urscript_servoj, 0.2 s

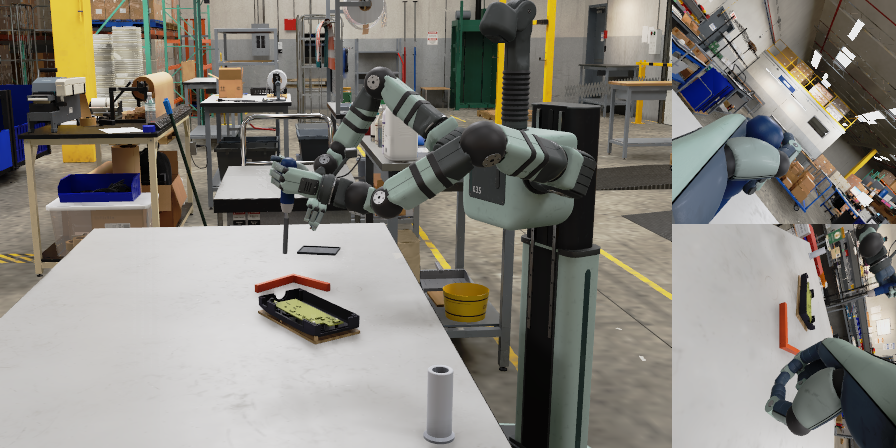R joints 152 42 -43 108 -43 -27 -112, 410 -416 90, 33 -7 -94, 37 92 7, 0, tips 15 32 90, 16 42 92, 5 38 53, -9 36 47. L joints 112 16 39 83 -41 40 26, 677 -21 345, 36 -90 26, -92 -39 -10, 0, tips 30 -54 86, 16 -29 64, 4 -27 62, -7 -24 58. Torso joints 643. Base. Camera 1300 1561 589, -43 -88 -22, -90 44 -1
servoj([2.6580, 0.7291, -0.7580, 1.8834, -0.7505, -0.4699, -1.9462]) # right
rq_move(255) # right
set_thumb([0.015, 0.032, 0.090]) # right
set_index([0.016, 0.042, 0.092]) # right
set_middle([0.005, 0.038, 0.053]) # right
set_ring([-0.009, 0.036, 0.047]) # right
servoj([1.9497, 0.2823, 0.6806, 1.4400, -0.7238, 0.6898, 0.4495]) # left
rq_move(255) # left
set_thumb([0.030, -0.054, 0.086]) # left
set_index([0.016, -0.029, 0.064]) # left
set_middle([0.004, -0.027, 0.062]) # left
set_ring([-0.007, -0.024, 0.058]) # left
set_torso([0.643])
set_base([0.000, 0.000, 0.0000])

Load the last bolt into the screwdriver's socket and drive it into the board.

servoj([2.6595, 0.6696, -0.6851, 1.9792, -0.7469, -0.3322, -2.0253]) # right
set_thumb([0.016, 0.041, 0.085]) # right
set_index([0.018, 0.032, 0.085]) # right
set_middle([0.005, 0.038, 0.054]) # right
servoj([1.9431, 0.2346, 0.7326, 1.4051, -0.6610, 0.7216, 0.4836]) # left
set_thumb([0.028, -0.063, 0.079]) # left
set_index([0.017, -0.036, 0.042]) # left
set_middle([0.005, -0.037, 0.046]) # left
set_ring([-0.008, -0.038, 0.044]) # left
set_base([0.000, 0.000, 0.0002])
